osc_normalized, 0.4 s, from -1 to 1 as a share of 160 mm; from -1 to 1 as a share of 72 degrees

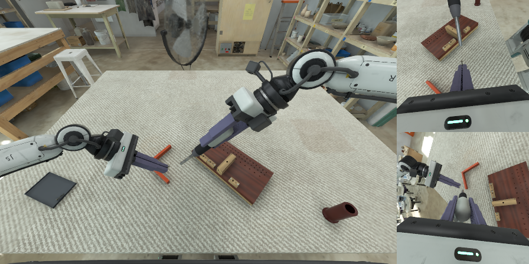R 392 -33 243, -4 64 -77, 33 -72 -62, 34. L 384 123 106, 5 -69 -72, -100 -7 0, 2. Base. Head 0 48. Camera 149 0 556, 67 0 -74, 0 -100 0

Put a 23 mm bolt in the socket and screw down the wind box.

[0.000, 0.000, 0.000, 0.000, 0.000, 0.000, 0.99, 0.024, -0.159, 0.021, -0.035, -0.003, -0.001, 0.99, 0.000, 0.000, 0.000, 0.000, 0.000]
